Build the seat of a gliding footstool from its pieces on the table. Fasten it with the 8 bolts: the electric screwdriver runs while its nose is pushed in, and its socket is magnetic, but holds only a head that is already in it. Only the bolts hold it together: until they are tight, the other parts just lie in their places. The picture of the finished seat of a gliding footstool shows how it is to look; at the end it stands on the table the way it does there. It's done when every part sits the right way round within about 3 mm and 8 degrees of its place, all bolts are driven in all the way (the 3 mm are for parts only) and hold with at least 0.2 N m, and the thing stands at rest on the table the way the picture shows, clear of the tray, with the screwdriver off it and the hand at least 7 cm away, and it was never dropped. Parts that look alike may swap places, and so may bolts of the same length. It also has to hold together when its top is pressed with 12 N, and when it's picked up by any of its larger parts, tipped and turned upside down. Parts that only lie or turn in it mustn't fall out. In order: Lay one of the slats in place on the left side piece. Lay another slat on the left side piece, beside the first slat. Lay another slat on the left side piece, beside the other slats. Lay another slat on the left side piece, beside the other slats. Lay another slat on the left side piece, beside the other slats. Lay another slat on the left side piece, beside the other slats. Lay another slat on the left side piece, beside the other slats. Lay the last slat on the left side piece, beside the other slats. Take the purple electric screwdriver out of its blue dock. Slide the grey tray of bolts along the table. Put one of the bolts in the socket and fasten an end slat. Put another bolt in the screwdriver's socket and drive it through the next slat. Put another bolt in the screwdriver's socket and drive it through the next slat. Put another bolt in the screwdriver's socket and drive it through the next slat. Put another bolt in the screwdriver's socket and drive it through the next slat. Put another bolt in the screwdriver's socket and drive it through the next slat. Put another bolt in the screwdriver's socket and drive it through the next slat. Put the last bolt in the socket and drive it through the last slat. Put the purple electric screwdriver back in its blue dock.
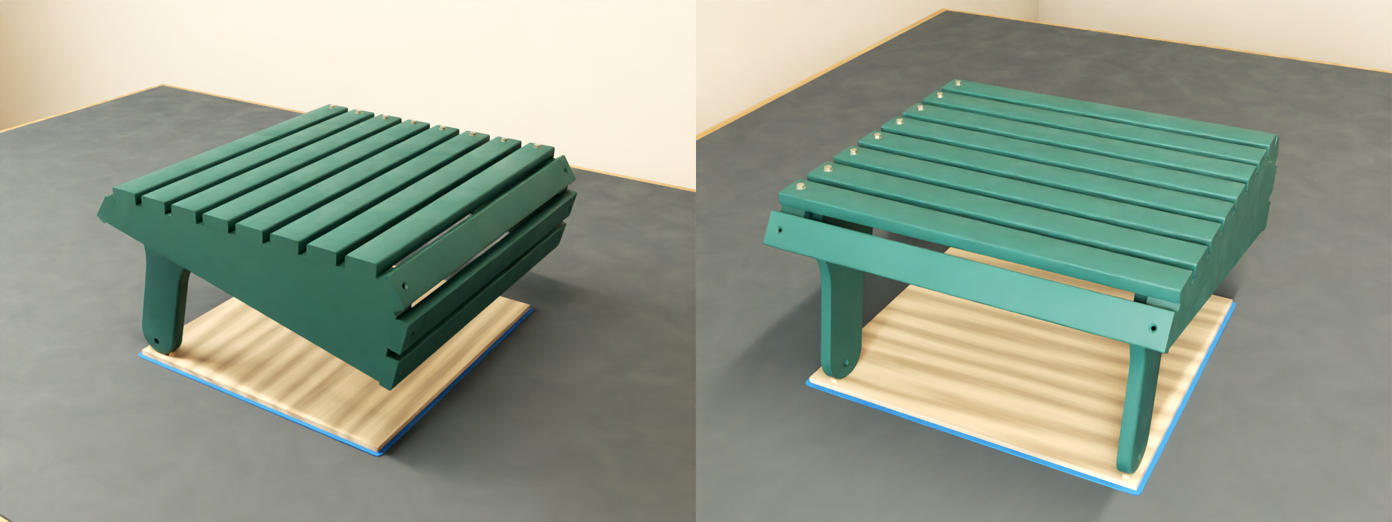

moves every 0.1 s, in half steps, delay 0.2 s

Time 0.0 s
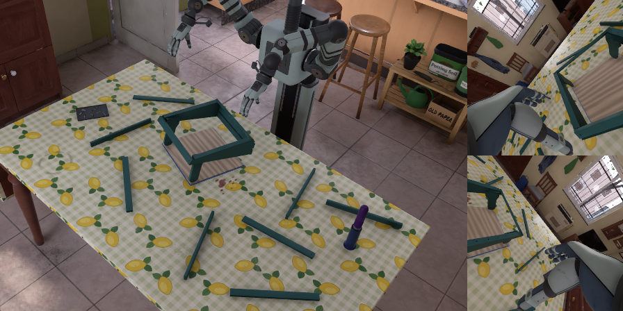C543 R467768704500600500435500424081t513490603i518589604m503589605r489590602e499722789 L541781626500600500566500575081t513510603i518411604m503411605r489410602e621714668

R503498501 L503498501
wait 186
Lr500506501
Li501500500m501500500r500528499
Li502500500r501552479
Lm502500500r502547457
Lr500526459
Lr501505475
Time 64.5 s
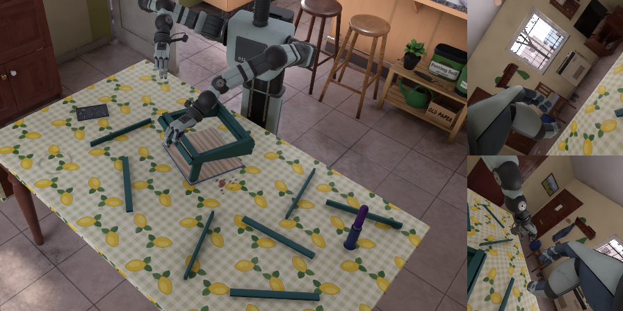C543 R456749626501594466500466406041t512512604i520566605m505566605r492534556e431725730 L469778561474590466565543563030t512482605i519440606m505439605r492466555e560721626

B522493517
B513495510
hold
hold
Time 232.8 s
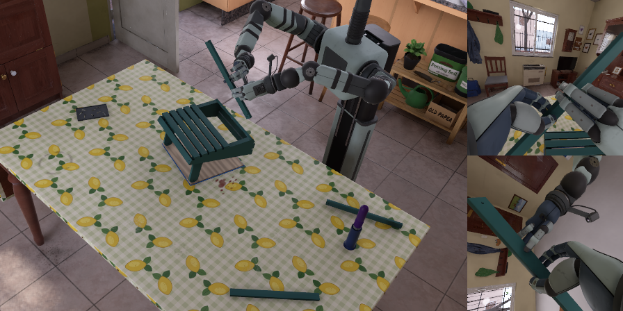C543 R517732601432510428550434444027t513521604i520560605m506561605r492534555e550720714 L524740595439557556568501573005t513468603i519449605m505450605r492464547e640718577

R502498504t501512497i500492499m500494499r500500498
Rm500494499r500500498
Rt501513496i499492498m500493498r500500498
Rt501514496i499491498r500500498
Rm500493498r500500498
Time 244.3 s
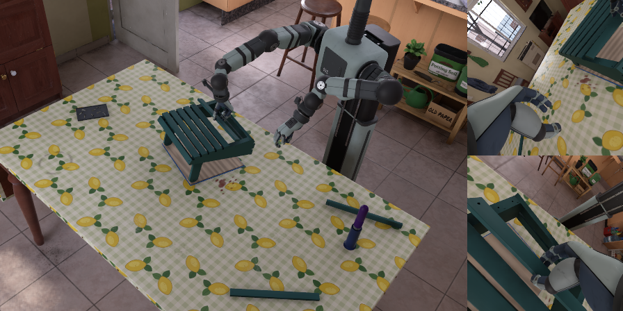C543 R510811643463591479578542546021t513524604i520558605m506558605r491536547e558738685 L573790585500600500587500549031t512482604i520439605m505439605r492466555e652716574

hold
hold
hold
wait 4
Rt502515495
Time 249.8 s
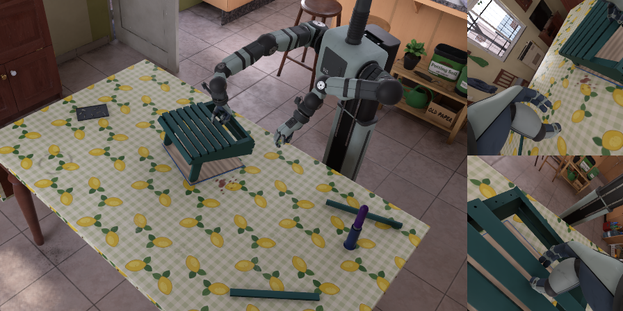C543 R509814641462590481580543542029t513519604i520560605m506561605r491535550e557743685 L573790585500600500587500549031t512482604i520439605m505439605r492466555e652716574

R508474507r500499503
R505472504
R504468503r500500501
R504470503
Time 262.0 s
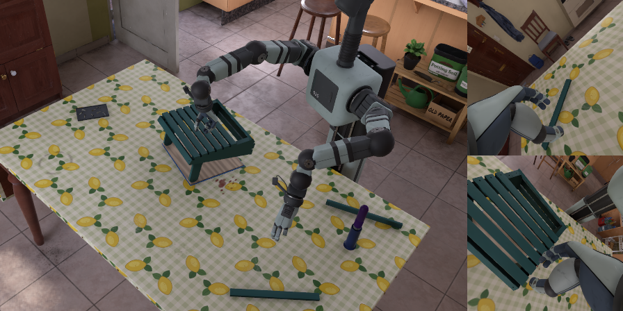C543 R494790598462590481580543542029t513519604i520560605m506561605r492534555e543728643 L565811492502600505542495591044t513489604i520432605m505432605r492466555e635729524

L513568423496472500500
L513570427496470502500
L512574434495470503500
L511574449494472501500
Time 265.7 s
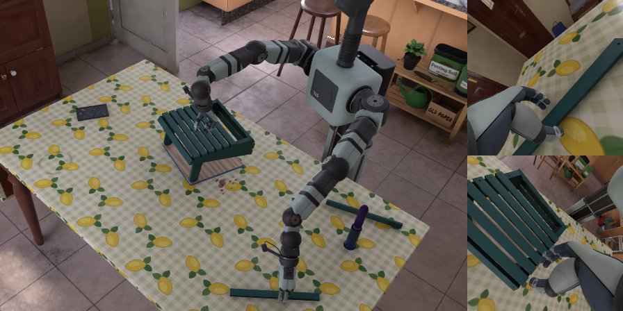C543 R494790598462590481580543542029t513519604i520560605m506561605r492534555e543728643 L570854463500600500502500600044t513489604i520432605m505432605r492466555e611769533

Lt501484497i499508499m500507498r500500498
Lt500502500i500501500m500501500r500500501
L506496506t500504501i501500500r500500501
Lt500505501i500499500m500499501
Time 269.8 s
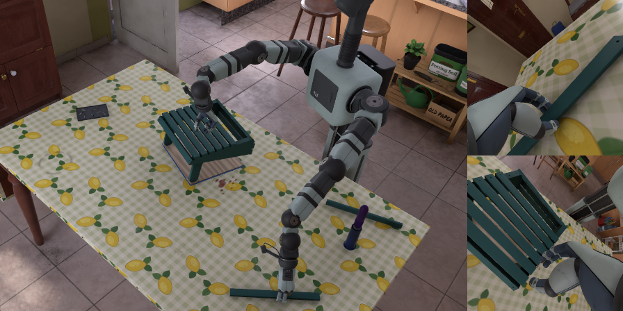C543 R494790598462590481580543542029t513519604i520560605m506561605r492534555e543728643 L570854462500600500502500600021t512477604i519444605m505444605r491464547e610772535

L497426536503522496500e544422463
L494430551504532495500
L490432569504538495500
L490432583504538495500
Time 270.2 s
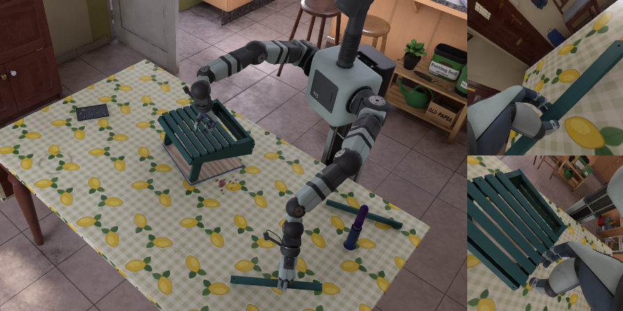C543 R494790598462591481580543542029t513519604i520560605m506561605r492534555e543728644 L569841467502600501513499599021t512477604i520444605m505444605r491464547e617756527

L488432591505534497500
L483432591504532498500
L481434592504530498500
L481436592504530498500
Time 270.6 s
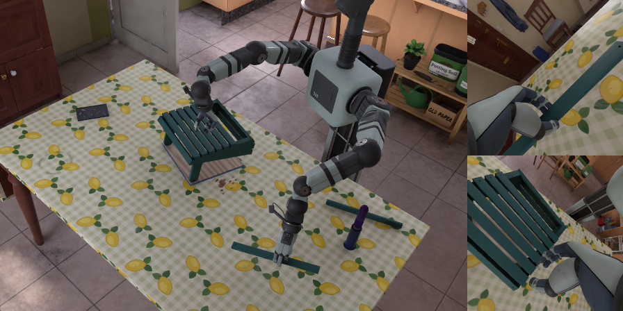C543 R494789598462590481580543542029t513519604i520560605m506561605r492534555e543728644 L567827483505600503538496592021t512477604i520444605m505444605r491464547e628740523

L485438590504528500500
L485440590503528501500e515468503
L485438590501528502500
L483436591501526502500
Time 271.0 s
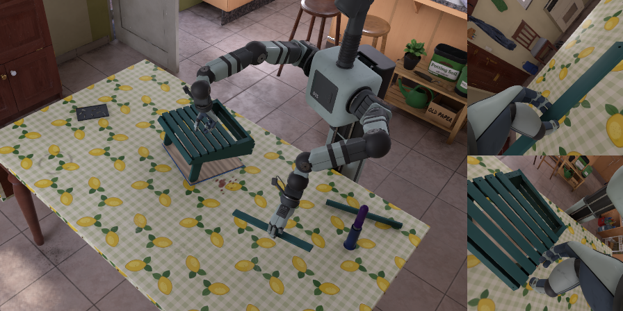C543 R494790598462590481580543542029t513519604i520560605m506561605r492534555e543728644 L563814502506600503557494582021t512477604i520444605m505444605r491464547e633730524

L483434591501526502500
L483430591502528504500
L486432585500528504500t503478492
L491436575500526504500
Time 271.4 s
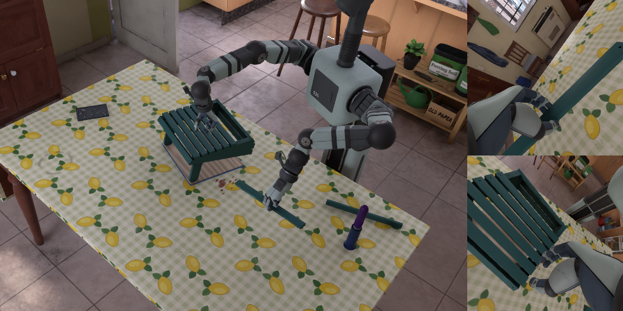C543 R494790598462590481580543542029t513519604i520560605m506561605r492534555e543728643 L559801520505600502572495569021t512477604i520444605m505444605r491464547e635723526

L492444566500524504500m500510497
L492450557500522504500e502484508
L493458547497516504500
L496468539499510503500
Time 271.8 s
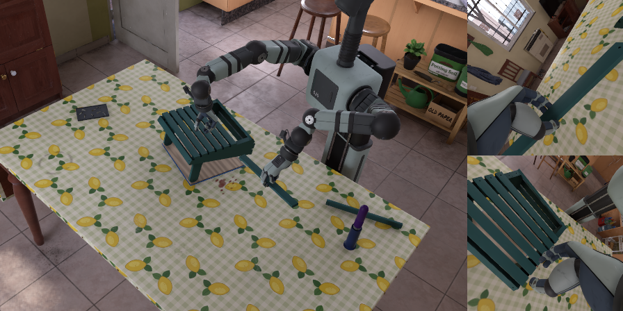C543 R494789598462590481580543542029t513519604i520560605m506561605r492534555e543728643 L557788535501600502584498555021t512477604i520444605m505444605r491464547e637716529

L497480524
L499490512
hold
hold
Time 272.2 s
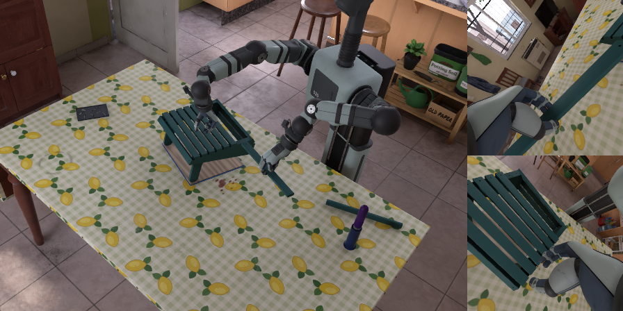C543 R494790598462590481580543542029t513519604i520560605m506561605r492534555e543728643 L556783541500600501587500549021t512477604i520444605m505444605r491464547e637713531

L501498502
hold
B500499501
B498495505
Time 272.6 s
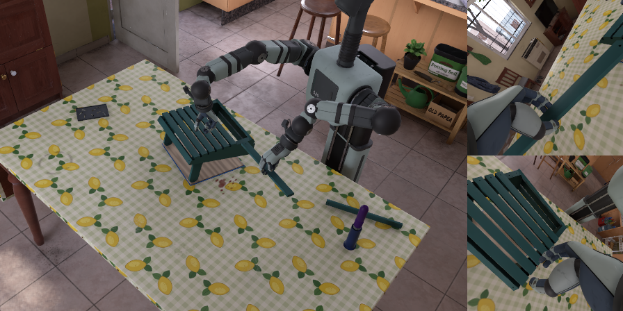C543 R494790598462590481580543542029t513519604i520560605m506561605r492534555e543728643 L556783541500600501587500549021t512477604i520444605m505444605r491464547e637713531

B494487513
B490478523
B487469532
B484460539
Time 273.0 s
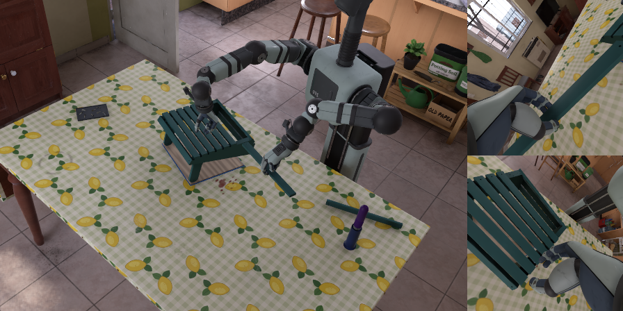C543 R495790597463591480579542545029t513519604i520560605m506561605r492534555e542728644 L558783542500600502586499552021t512477604i520444605m505444605r491464547e639713533

B481453546
B479447553
B478441559
Lm499510496 B477437563
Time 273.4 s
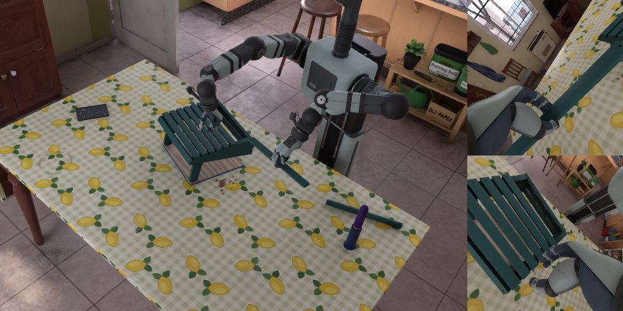C543 R499789599465590475573543553029t513519604i520560605m506561605r492534555e541727650 L568783552500600501579500561021t512477604i520444605m505444605r491464547e648712550

B476434565
B475433566
B475433567
B475434566
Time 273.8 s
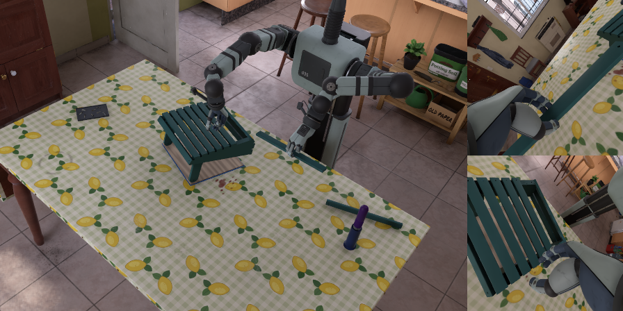C543 R505789602470590469562543566029t513519604i520560605m506561605r492534555e537728659 L582783568499600501566500575020t512477604i520444605m505444605r491464547e660713580

B476436564
B477440560
B479445555
B481451548
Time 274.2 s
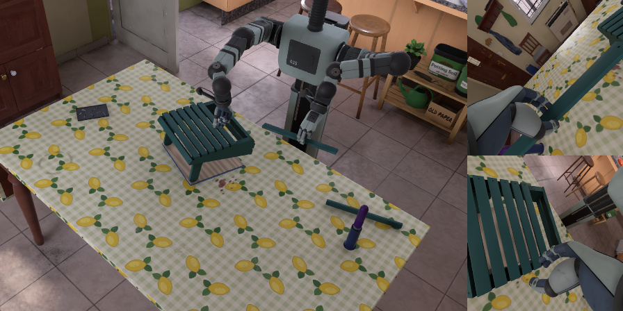C543 R510789605477590464548543576029t513519604i520560605m506561605r492534555e531728668 L592783587499600501551500586020t512477604i520444605m505444605r491464547e667713614

B484458542
B487466534
B490475526
B493484516
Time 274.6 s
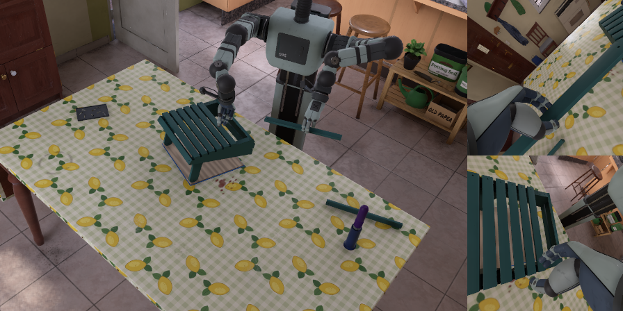C543 R513789609482590461538543582029t513519604i520560605m506561605r492534555e525728674 L597783602499600501539500592020t512477604i520444605m505444605r491464547e668713640

B496493507
hold
hold
hold
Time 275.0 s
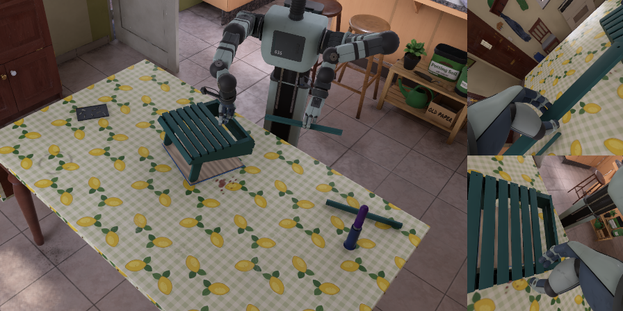C543 R514790610483590461534543584029t513519604i520560605m506561605r492534555e522728676 L598783606499600501535500594020t512477604i520444605m505444605r491464547e667713650

hold
hold
hold
hold
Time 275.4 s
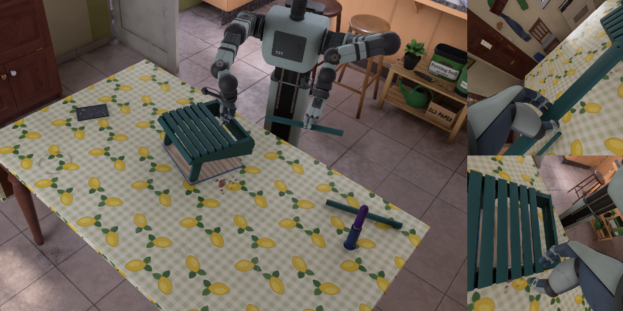C543 R515790610483590461534543584029t513519604i520560605m506561605r492534555e523728676 L598783606499600501535500594020t512477604i520444605m505444605r491464547e667713650

hold
hold
hold
hold
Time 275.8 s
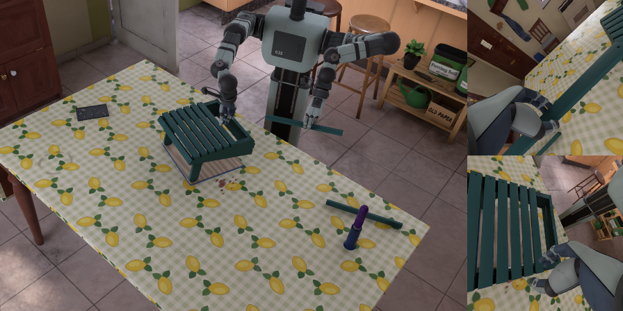C543 R515789610483590461534543584029t513519604i520560605m506561605r492534555e523728676 L598783606499600501535500594020t512477604i520444605m505444605r491464547e667713650

hold
hold
hold
hold
hold
hold
Lt502478492
hold
hold
hold
hold
hold
hold
hold
hold
hold
hold
hold
hold
hold
hold
hold
hold
hold
Lm500510496
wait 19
L497498504t502479493i499511497m500509497
L485500510498502501500t502481493i499510497
L469504519496504502500t502482494m500508497
L449506528496510505500
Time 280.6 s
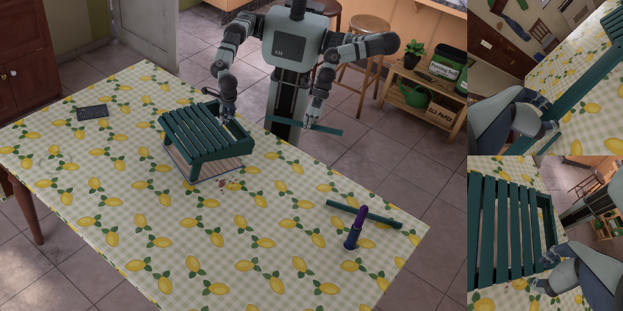C543 R515789610483590461534543584029t513519604i520560605m506561605r492534555e523728676 L598783606499600501535500594020t512477604i520444605m505444605r491464547e667713650

L430508535493516508500t502483495i499509498
L416508543491522512500m500507498
L410510548491524512500t502484495
L405508551490522510500e437506480
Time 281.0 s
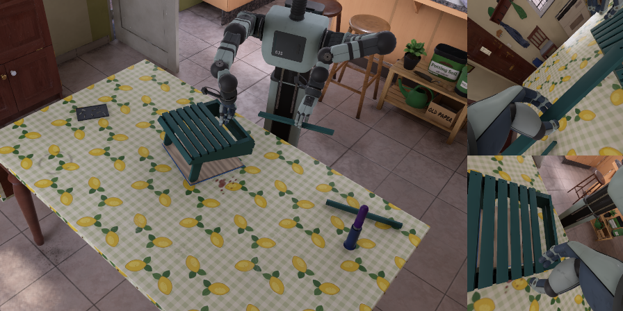C543 R515789610483590461534543584029t513519604i520560605m506561605r492534555e523728676 L591784610497600499540503592021t512477604i520444605m506444605r491464547e662712648

L403508552490522510500
L400508551491522512500m499507497
L400508551491520512500
L403510552490520510500
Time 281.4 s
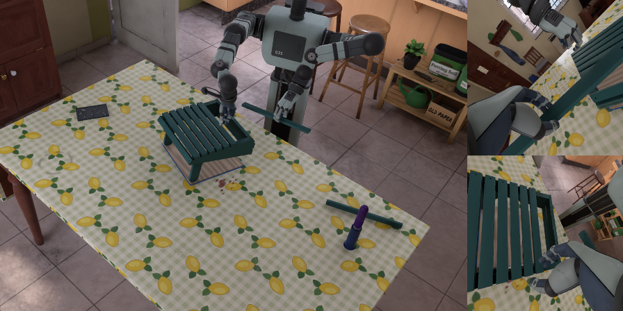C543 R515790610483590461534543584029t513519604i520560605m506561605r492534555e523728676 L569787620488599492555514582021t512477604i520444606m506443605r491464547e649712645

L405512551490522510500
L406514549491522512500e431530490
L409520547491522512500
L412528547489524513500
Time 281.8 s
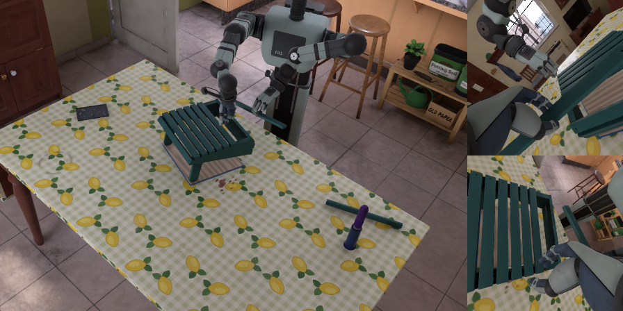C543 R514790610483590461534543584029t513519604i520560605m506561605r492534555e523728676 L548789630479597488565524572021t512477604i520444606m505443605r491464547e632713644

L413534549487528514500
L429542541489526513500t503485495
L449548528489524513500
L474550514491516509500
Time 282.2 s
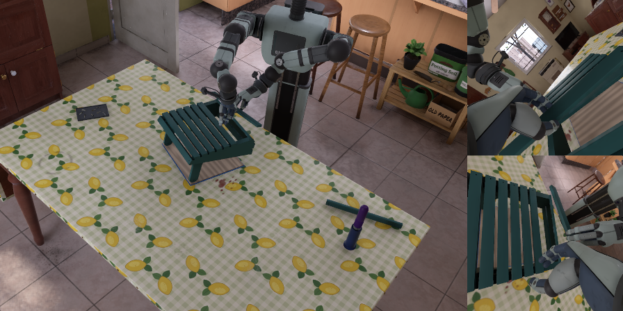C543 R514790610483590461534543584029t513519604i520560605m506561605r492534555e523728676 L528795640468594485574535557021t512477604i520444606m505443605r491464547e618721643

L492550507m500506498
L499544503499502503500
L499534503e496532493
L501518502
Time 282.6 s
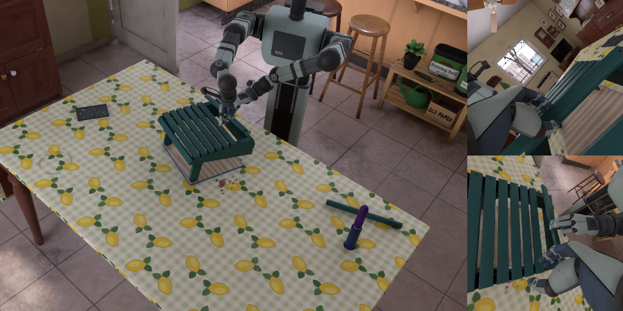C543 R514790610483590461534543584029t513519604i520560605m506561605r492534555e523728676 L521805644461591484578542546021t513477604i520444606m505444605r491464547e613730641

hold
hold
hold
hold
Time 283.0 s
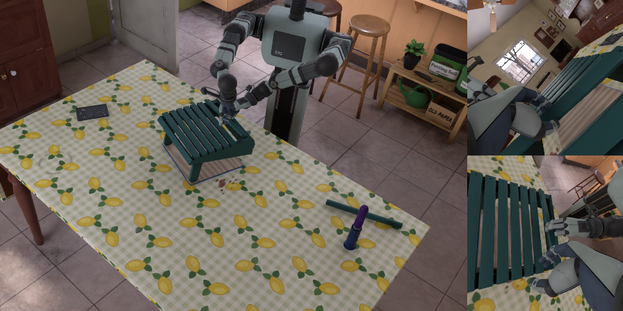C543 R514790610483590461534543584029t513519604i520560605m506561605r492534555e523728676 L520810644460590484578543546021t513477604i520444606m506444605r491464547e612734640

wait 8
Lt501485495
hold
Lt501485496
hold
hold
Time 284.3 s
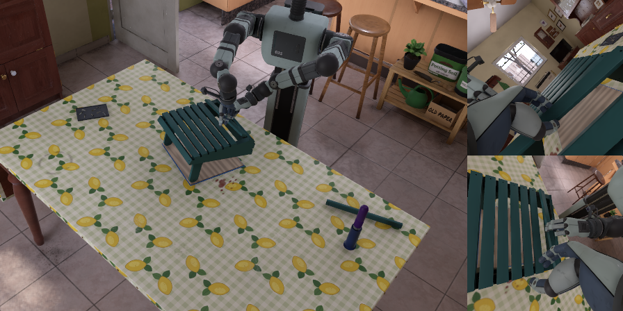C543 R514790610483590461534543584029t513519604i520560605m506561605r492534555e523728676 L520810644460590484578543546021t513477604i520444606m506444605r491464547e612734640

hold
hold
hold
hold
L503500501504502503500t502484495
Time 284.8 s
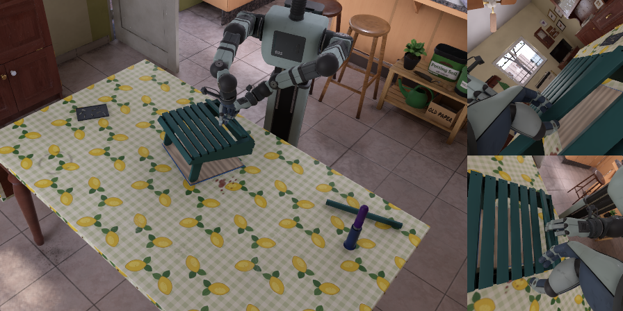C543 R514790610483590461534543584029t513519604i520560605m506561605r492534555e523728676 L520810644460590484578543546021t513478604i520444606m506444605r491464547e612734640

L504500500508504507500
L504508498510504510500
L505514497507504510500
L504514498
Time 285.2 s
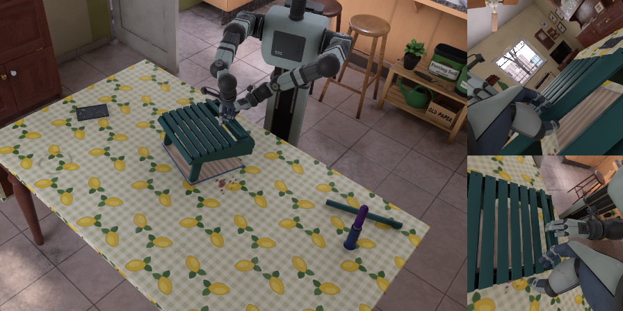C543 R514790610483590461534543584029t513519604i520560605m506561605r492534555e523728676 L520811644457590488577543546021t513478604i520444606m506444605r491464547e613735639

L501510502502502504500
L499508503
L501506502500500500500i498509497
L498502501t503484496
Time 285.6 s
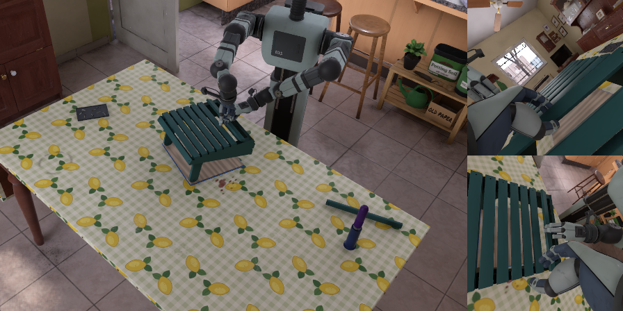C543 R514790610483590461534543584029t513519604i520560605m506561605r492534555e523728676 L521814643454588492577545546021t513477604i520444606m506444605r491464547e615738638

L497500499
L495500498
L496500497
L495500498
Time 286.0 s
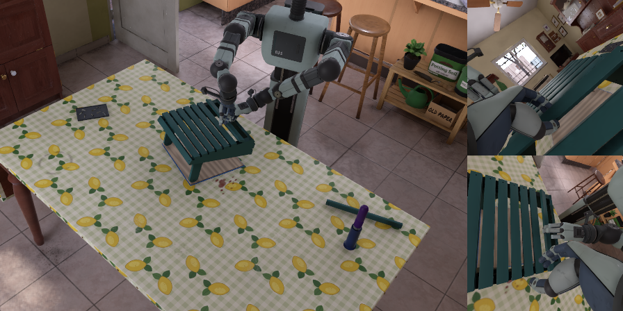C543 R514789610483590461534543584029t513519604i520560605m506561605r492534555e523728676 L520814643454588491577545546021t513477604i519444605m506444605r491464547e614739638

L495500498t502485495
hold
hold
hold
